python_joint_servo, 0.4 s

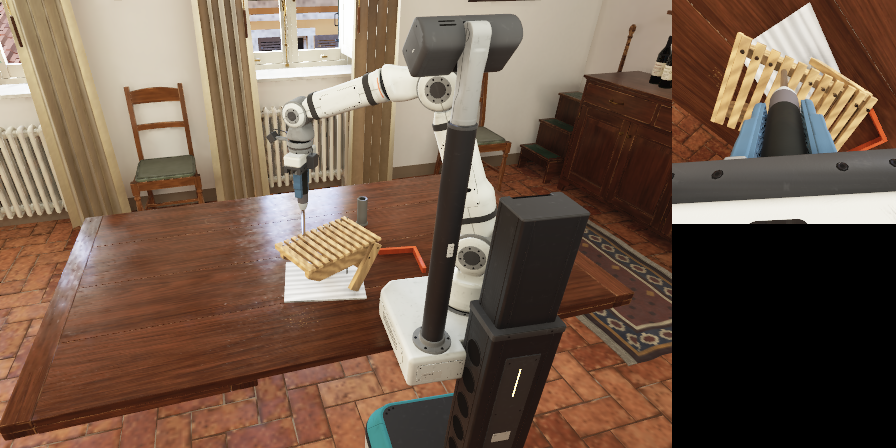R joints -55 13 99 0 68 -3, 337 401 321, 1 1 -100, 85 -52 0, 31. Torso joints 455. Base. Camera -795 508 874, 85 -15 -50, -18 -98 0
arm.servo_j([-0.967, 0.231, 1.720, -0.001, 1.183, -0.055])
arm.gripper.move(0.031)
torso.move(0.455)
base.move(0.000, 0.000, 0.000)

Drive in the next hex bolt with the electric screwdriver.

arm.servo_j([-0.968, 0.235, 1.725, -0.006, 1.178, -0.053])
arm.gripper.move(0.000)
